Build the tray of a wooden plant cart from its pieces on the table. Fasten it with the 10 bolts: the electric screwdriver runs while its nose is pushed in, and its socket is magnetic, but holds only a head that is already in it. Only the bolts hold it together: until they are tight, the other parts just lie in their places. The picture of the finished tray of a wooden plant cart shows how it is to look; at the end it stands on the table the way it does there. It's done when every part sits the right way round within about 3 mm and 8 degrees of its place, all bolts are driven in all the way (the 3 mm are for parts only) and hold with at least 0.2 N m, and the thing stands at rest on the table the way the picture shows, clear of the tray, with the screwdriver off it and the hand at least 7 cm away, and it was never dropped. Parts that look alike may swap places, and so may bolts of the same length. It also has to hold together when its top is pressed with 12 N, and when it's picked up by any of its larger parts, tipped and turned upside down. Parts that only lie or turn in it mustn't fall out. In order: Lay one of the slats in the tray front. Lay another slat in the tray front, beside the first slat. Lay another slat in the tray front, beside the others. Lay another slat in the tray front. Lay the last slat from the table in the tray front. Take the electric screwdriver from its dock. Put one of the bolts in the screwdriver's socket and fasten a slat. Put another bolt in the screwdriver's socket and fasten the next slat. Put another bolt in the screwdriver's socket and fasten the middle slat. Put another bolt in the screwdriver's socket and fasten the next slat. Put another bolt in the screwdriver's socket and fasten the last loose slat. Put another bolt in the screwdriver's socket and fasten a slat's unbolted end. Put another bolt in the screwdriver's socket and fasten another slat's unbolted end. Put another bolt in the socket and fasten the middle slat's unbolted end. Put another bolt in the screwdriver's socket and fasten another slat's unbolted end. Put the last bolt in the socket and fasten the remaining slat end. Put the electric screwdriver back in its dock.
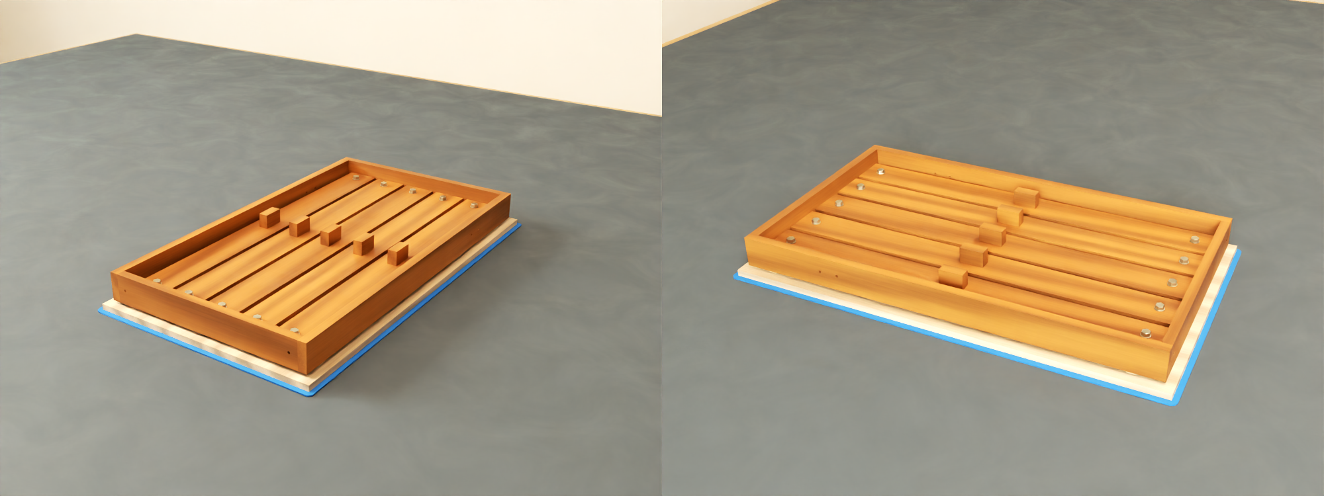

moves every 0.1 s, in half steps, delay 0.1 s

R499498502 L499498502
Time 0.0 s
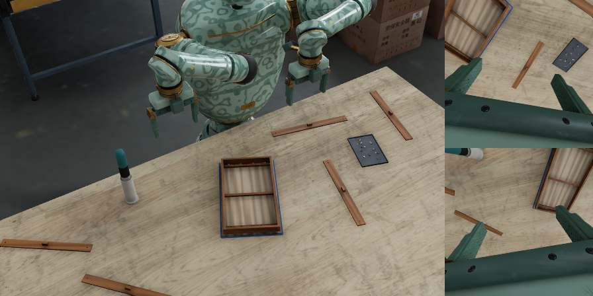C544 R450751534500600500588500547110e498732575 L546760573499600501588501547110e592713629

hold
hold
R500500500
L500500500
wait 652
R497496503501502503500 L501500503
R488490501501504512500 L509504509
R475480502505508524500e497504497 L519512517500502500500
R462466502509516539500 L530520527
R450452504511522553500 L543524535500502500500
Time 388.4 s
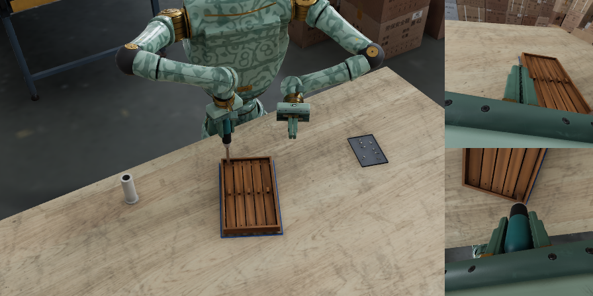C544 R484801581501600500415501447031e414734597 L538807580489518402401500511002e611778650

hold
hold
hold
hold
hold
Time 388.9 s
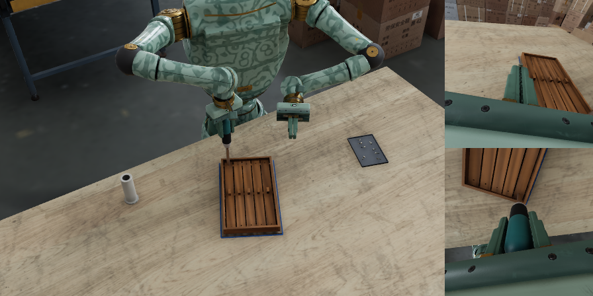C544 R483801581501600500415501447031e413734597 L538807580489518402401500511002e611778650

hold
hold
hold
hold
hold
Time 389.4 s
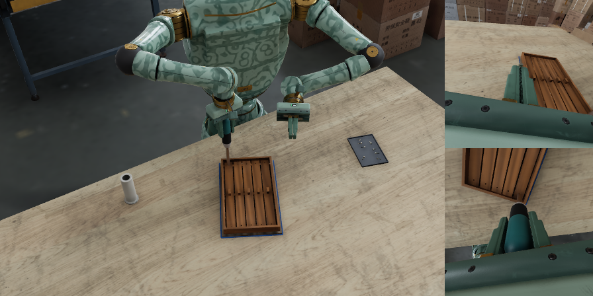C544 R484801581501600500415501447031e413734597 L538807580489518402401500511002e611778650

hold
hold
hold
hold
hold
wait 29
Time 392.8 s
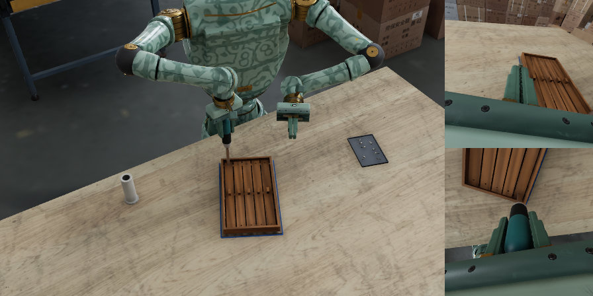C544 R483801581501600500415501447031e413734597 L538807580489518402401500511002e611778650

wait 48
R499504502
R499500502
R500494500
R500486500500498500500
R506468501
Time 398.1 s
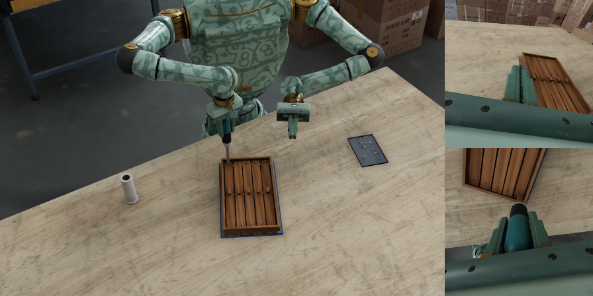C544 R484800581501600500415501447031e413734597 L538807580489518402401500511002e611778650

R513448501500496500500
R527438503500494500500
R543436502500490500500
R559432500500488500500
R570432501498488499500
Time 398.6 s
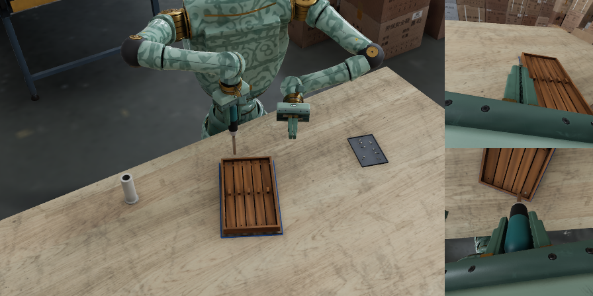C544 R491786581501600501419501442031e419727597 L538807580489518402401500511002e611778650

R578438502498488499500
R585446501500488500500
R590452499500488500500
R590454501498488499500
R587452502498488499500
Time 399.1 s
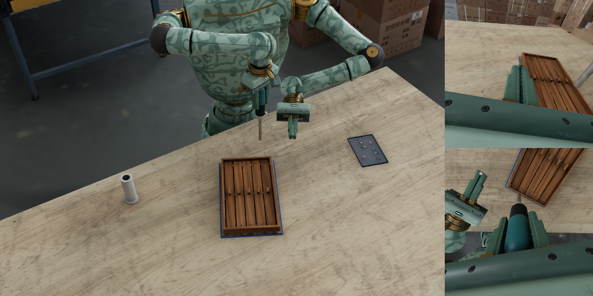C544 R514771581500600501426501433031e441718598 L538807579489518402401500511002e611778650

R584452503498488499500
R576456501498488499500
R564462500498490499500
R545470498499494497500
R528478497499496497500
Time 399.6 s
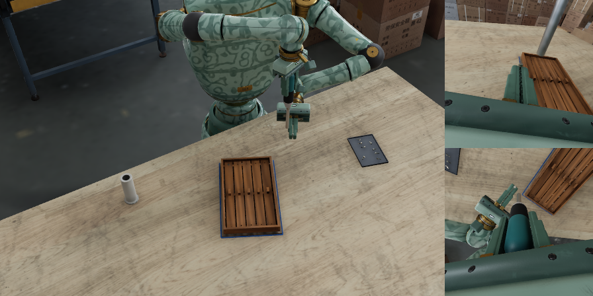C544 R535759581500600501434501425031e466714606 L538807580489518402401500511002e611778650

R513486499
hold
R500496500
hold
hold
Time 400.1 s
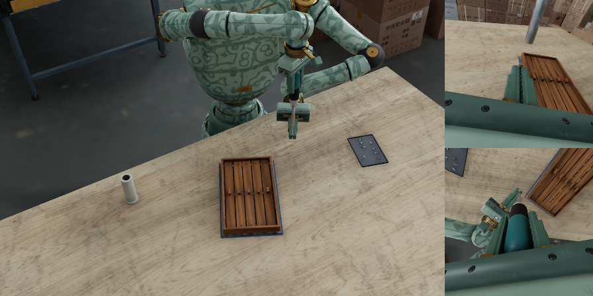C544 R538757580501600500435501424031e472714608 L538807580489518402401500511002e611778650

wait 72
R499498502
R499506502500504500500
R500518500500510500500
R499526497500512500500
R498530499500514500500
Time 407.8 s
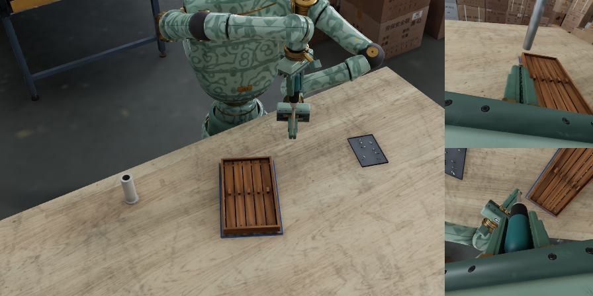C544 R538760580501600500431501428031e471715607 L538807580489518402401500511002e611778650

R499524502500510500500
R499514502500506500500
R499508502
R499506502
R499502502500490500500
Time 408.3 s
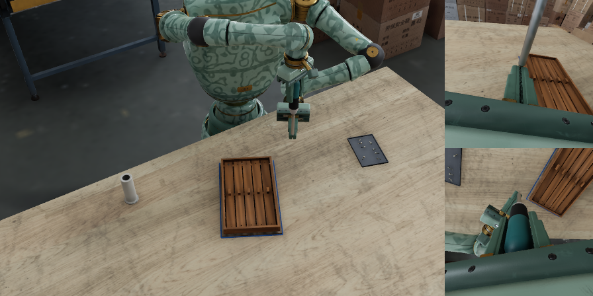C544 R538766580501600500426501432031e470718605 L538807580489518402401500511002e611778650

R498500504500482500500
R498500504500478500500
R499498502502480501500
R501498503501492503500
R501498503499508502500
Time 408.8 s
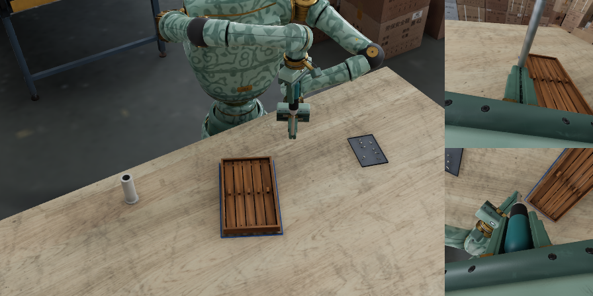C544 R538766580501600500438501422031e470718605 L538807580489518402401500511001e611778650

R499498502500510500500
hold
hold
hold
hold
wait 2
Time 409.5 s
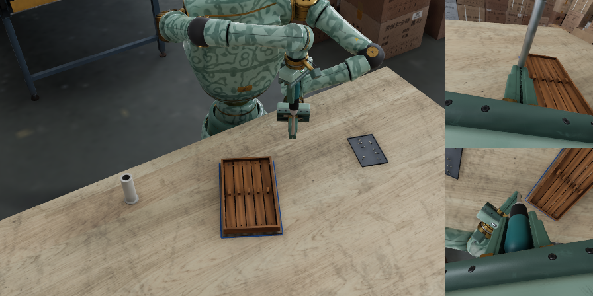C544 R538766580501600500434501425031e470718605 L538807580489518402401500511001e611778650

hold
hold
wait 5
R499496502
hold
hold
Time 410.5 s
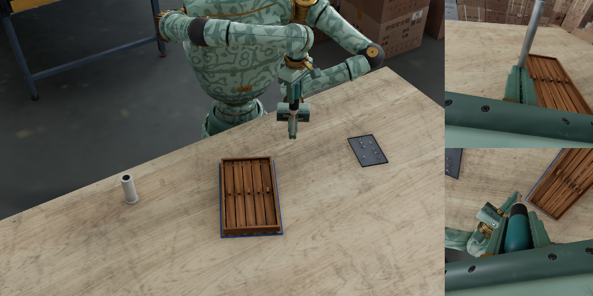C544 R538766580501600500434501425031e470718605 L538807580489518402401500511001e611778650

hold
hold
hold
hold
hold
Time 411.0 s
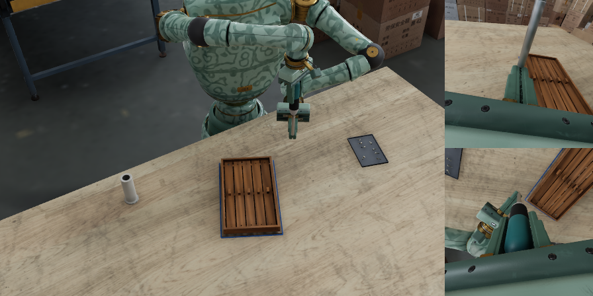C544 R538766580501600500434501425031e470718605 L538807580489518402401500511002e611778650

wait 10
L500498500500500500515
L500498500500500500506
hold
hold
hold
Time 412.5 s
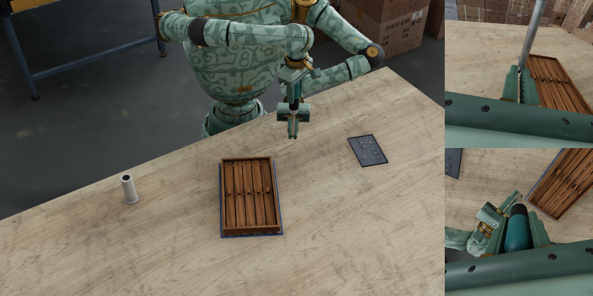C544 R538766580501600500434501425031e470718605 L538807579489518402401500511006e611778650

R499492502
R499486502
R499480502
R499474502
R500476500
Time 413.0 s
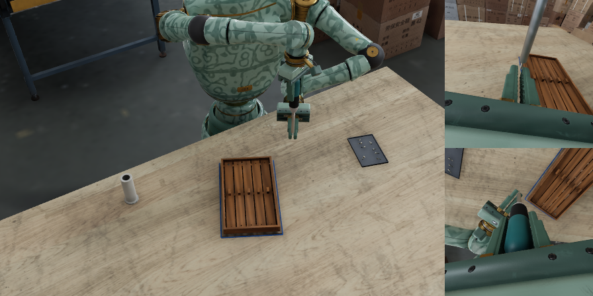C544 R538763580501600500434501425031e471717606 L538807579489518402401500511006e611778650

R499482502
R499488502 L499500502
hold
hold
hold
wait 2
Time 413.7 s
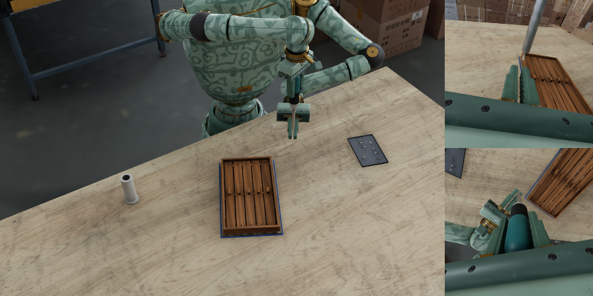C544 R538760580501600500434501425031e472715607 L538807579489518402401500511006e611778650

hold
hold
hold
hold
hold
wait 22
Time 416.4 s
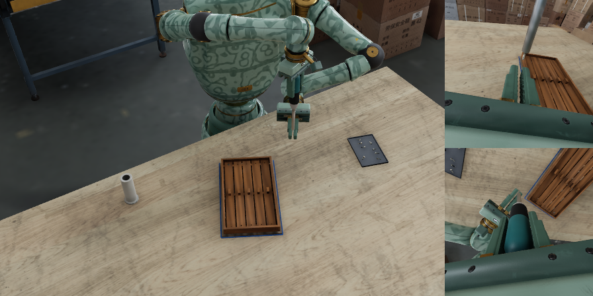C544 R538760580501600500434501425031e471715607 L538807579489518402401500511006e611778650

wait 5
R495500502 L501498507501498503500
R488504503 L503500512502498505500
R474514504 L510502518507496514500
R462522502 L520504520512494527500
R446532502 L528508517515488544500
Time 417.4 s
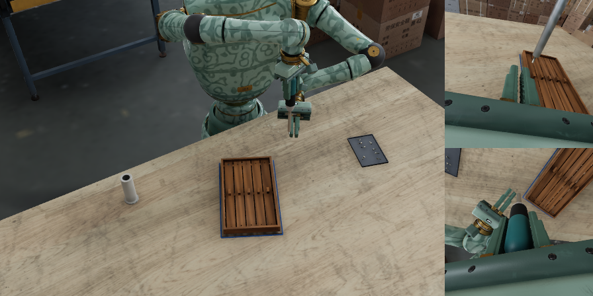C544 R534763580501600500434500425031e467715605 L540807582490521403401491508006e613779652

R432540505 L537514515521482560500
R427542507 L544516509528478570500e529494544
R427540507 L549516502532472576500
R427540507 L551514499531468578500
R425544506 L551514499531464578500
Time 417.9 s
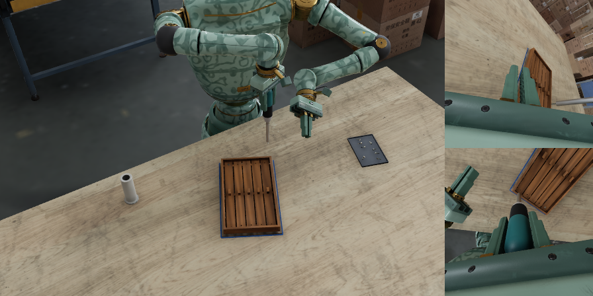C544 R515775581501600500434500425031e446719598 L552812584492539408427435479006e620779664

R424544503 L551514499532460576500e519484531
R427544502 L550514501531456573500
R433540503 L550512501532452571500
R446534502 L551512499531450569500
R462526502 L553512500530446566500
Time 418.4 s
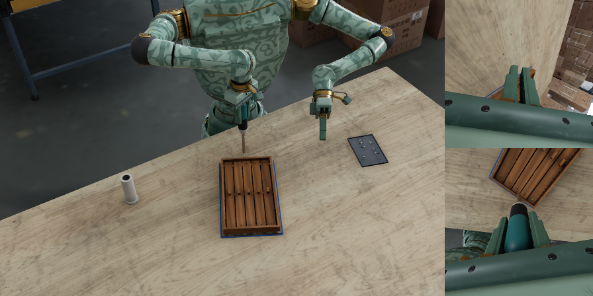C544 R496788582501600500434501425031e426725596 L566816584492560421501420439006e625776673

R472516503 L552514501531442562503
R483506503 L551512503530438560500e506484505
L551512503529436557505
L553512504529434553500
L554512502530430551500
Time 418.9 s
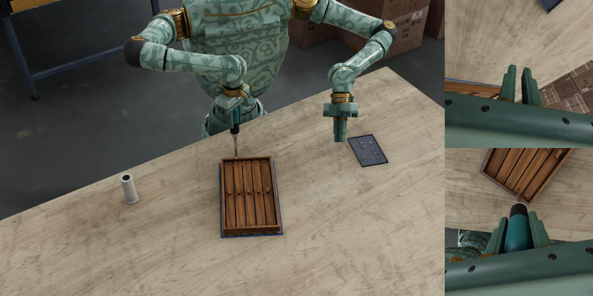C544 R491791582501600500434501425031e420728596 L580819584494578437575462446011e628772676

L552512501529428548500
L548512502529426544500
L549512502528422539500
L551514503527422536500
L550516505527420532500
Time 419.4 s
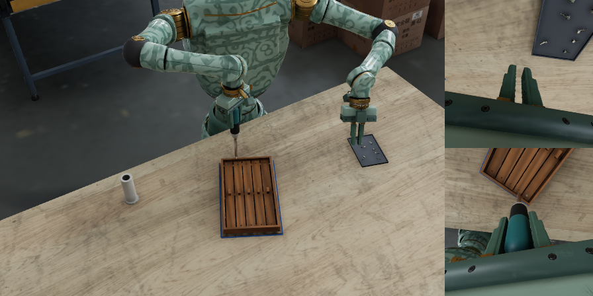C544 R491791582501600500434501425031e420728596 L594823584496591458599509509011e627770674

L550516505527418528500
L549520504527414523500e493490473
L547522503524414520500
L544524504524414515500
L543526506526416512500
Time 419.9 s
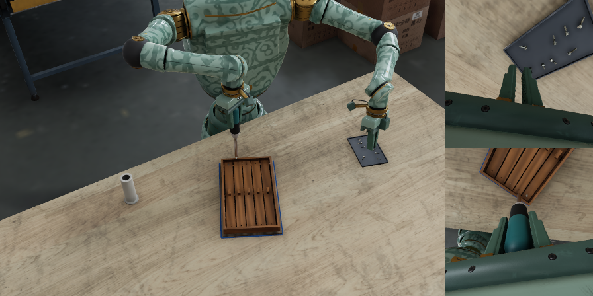C544 R491791582500600500434501425031e420728596 L607829585498598481557517581011e626769667

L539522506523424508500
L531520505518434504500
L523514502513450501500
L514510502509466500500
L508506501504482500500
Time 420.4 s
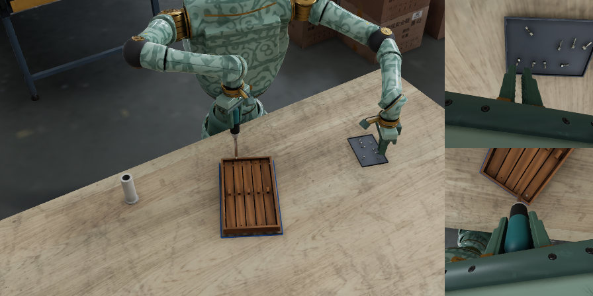C544 R491791582500600500434501425031e420728596 L616834585498600498498502600011e621769659

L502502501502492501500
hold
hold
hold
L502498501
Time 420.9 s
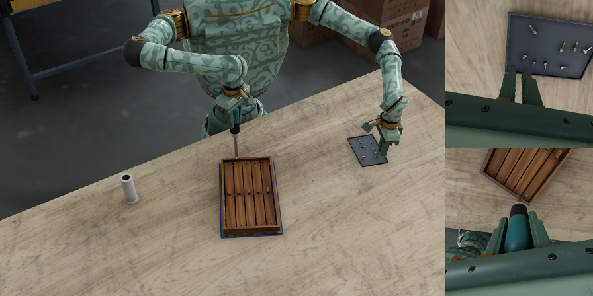C544 R491791582501600500434501425031e420728596 L617835585498600500492500600011e621769658

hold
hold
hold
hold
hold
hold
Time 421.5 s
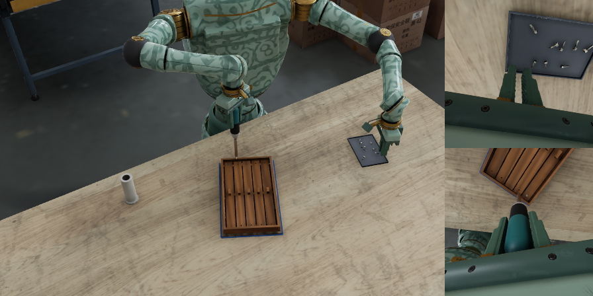C544 R491791582501600500434501425031e420728596 L617835585498600500492500600011e621769658

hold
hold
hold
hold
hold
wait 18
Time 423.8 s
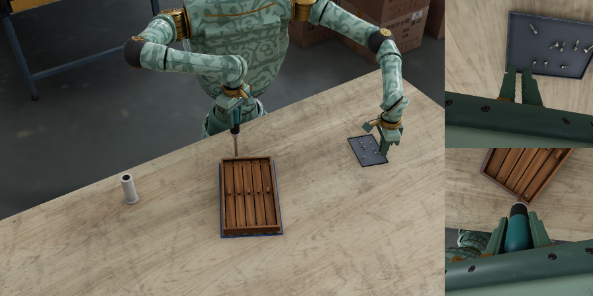C544 R491791582501600500434501425031e420728596 L617835585498600500492500600011e621769658

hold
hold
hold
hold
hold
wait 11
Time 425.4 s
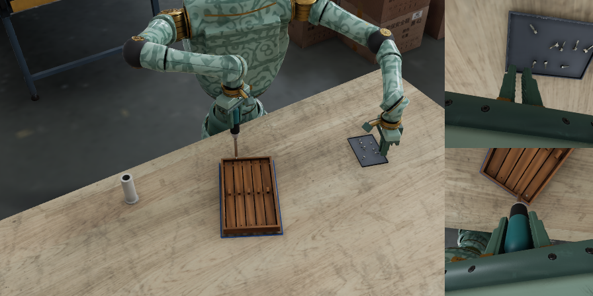C544 R491791582501600500434501425031e420728596 L617835585498600500492500600011e621769658

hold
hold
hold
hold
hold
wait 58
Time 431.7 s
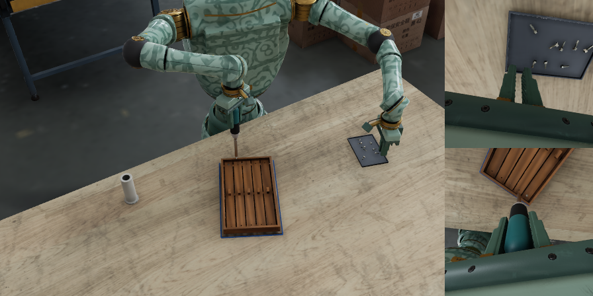C544 R491791582501600500434501425031e420728596 L617835585498600500492500600011e621769658

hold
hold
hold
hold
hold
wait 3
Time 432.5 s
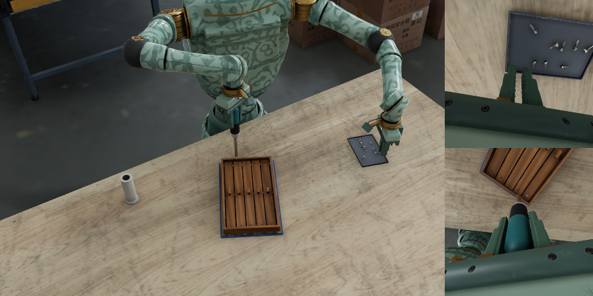C544 R491791582501600500434501425031e420728596 L617835585498600500492500600011e621769658

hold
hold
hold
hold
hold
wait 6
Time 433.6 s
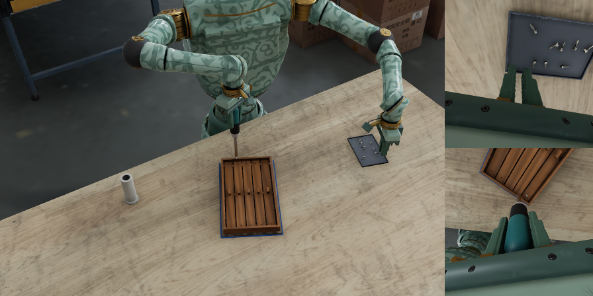C544 R491791582501600500434501425031e420728596 L617835585498600500492500600011e621769658

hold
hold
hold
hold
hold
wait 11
